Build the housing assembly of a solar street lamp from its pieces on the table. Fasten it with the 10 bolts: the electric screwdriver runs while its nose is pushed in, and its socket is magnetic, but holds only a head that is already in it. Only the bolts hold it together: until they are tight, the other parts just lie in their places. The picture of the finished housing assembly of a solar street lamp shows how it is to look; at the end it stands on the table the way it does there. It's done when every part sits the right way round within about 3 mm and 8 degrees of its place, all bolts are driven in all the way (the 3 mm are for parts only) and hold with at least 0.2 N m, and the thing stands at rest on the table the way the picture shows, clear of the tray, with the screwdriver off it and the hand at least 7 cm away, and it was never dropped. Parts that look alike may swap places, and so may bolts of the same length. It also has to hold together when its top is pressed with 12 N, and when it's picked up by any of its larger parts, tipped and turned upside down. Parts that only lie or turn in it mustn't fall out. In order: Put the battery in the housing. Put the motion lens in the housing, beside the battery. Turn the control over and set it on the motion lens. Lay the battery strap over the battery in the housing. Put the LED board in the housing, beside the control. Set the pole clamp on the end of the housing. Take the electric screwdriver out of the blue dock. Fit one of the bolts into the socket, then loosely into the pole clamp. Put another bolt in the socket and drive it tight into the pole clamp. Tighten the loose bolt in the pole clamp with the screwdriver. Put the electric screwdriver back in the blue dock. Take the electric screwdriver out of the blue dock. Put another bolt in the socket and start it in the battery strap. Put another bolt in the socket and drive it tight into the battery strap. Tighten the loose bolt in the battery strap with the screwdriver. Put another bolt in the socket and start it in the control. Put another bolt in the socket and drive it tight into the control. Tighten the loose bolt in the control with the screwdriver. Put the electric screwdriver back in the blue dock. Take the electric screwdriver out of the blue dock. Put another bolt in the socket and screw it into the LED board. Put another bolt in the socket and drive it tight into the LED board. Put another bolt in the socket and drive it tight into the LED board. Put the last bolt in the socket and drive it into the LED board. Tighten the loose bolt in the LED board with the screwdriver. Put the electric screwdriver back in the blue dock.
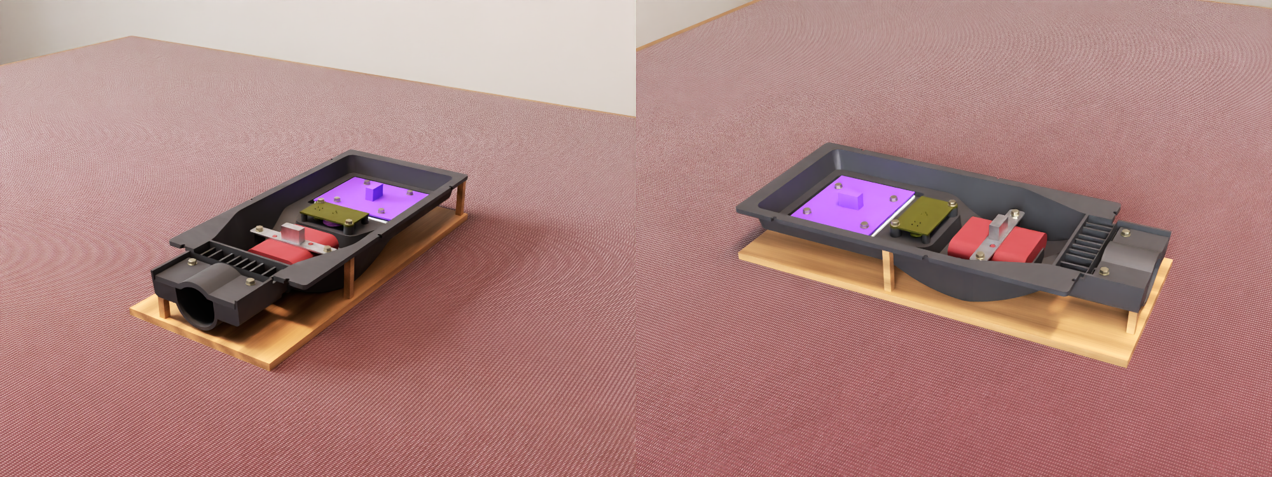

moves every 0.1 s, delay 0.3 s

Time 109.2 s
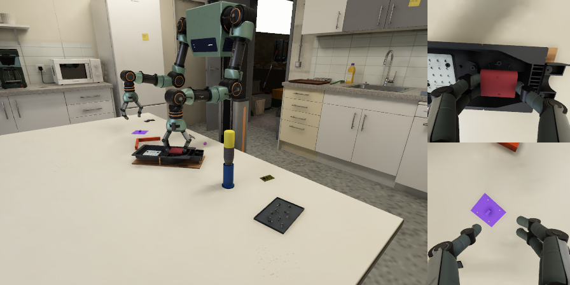C520 R378587603500600494423496436060t500461645i512538647m488539647e438535653 L459601501499600498599500484054t500535645i512464647m488464647e521536552

L500505500
L500505500
L501505500
L501505501
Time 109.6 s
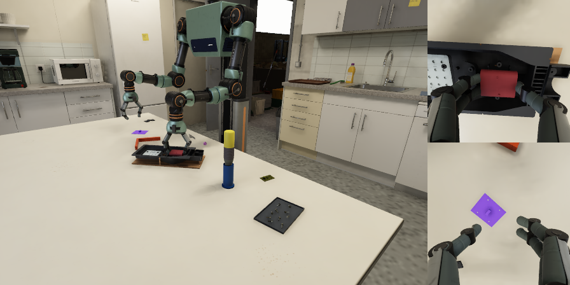C520 R378587603500600494423496436060t500461645i512538647m488539647e438535653 L459603501499600498599500484054t500535645i512464647m488464647e521536552

L501505500
hold
L501501500
L500499501
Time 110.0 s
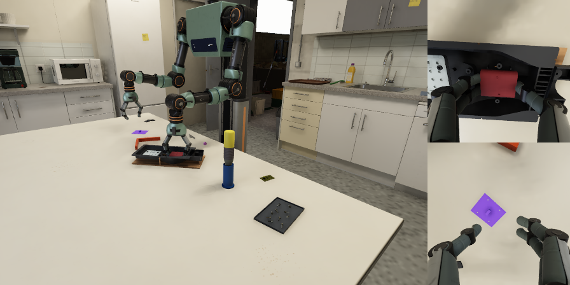C520 R378587603500600494423496436060t500461645i512538647m488539647e438535653 L459606501499600498599500484054t500535645i512464647m488464647e521536552

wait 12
Lt500488498i500510498m500510498
Lt500498500i500502500m500502500
Lt500501500i500499500m500499500
Lt500502500i500497500m500497500
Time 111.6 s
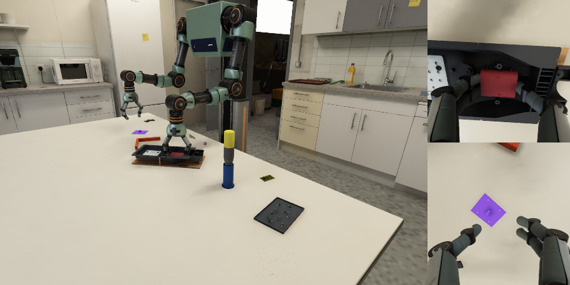C520 R378587603500600494423496436060t500461645i512538647m488539647e438535653 L459606501499600498599501484054t500535645i512464647m488464647e520536552

Lt500502500i500496500m500496500
hold
Li500496500m500496500
Li500496500m500496500
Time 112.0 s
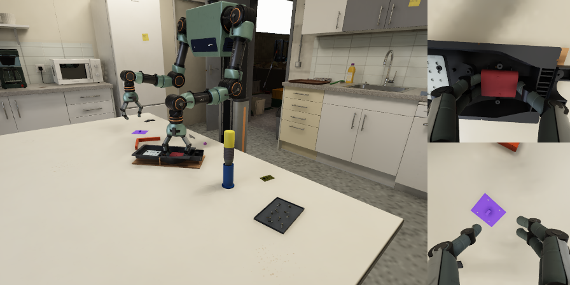C520 R378587603500600494423496436060t500461645i512538647m488539647e438535653 L459606501499600498599501484057t500538645i512464646m488464647e520536552

L500498500i500495500m500495500
L500495500
L500490500i500495501m500495501
L501485500i500496501m500496501
L502481500i500501500m500501500
L502477500
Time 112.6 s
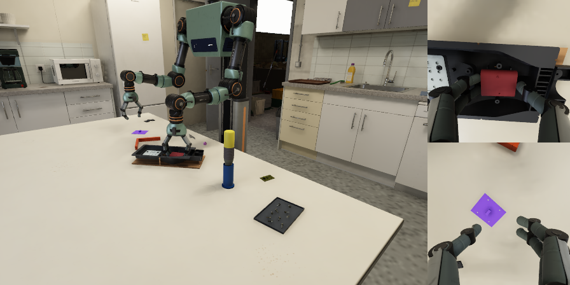C520 R378587603500600494423496436060t500461645i512538647m488539647e438535653 L459605501499600498599501484061t500539646i512461646m488461646e521536551

L502477501t500501500i500503500m500503500
L501482501
L500488501m500501500
L500494500
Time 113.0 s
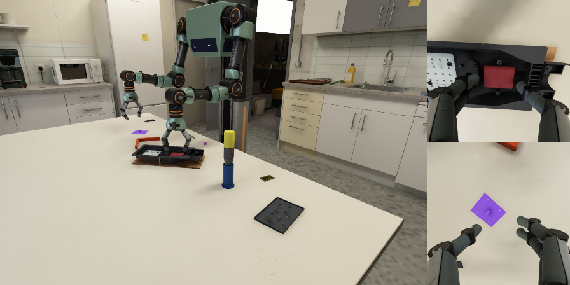C520 R378587603500600494423496436060t500461645i512538647m488539647e438535653 L459598501499600498599501484063t500539646i512459647m488459647e521536552

hold
hold
hold
hold
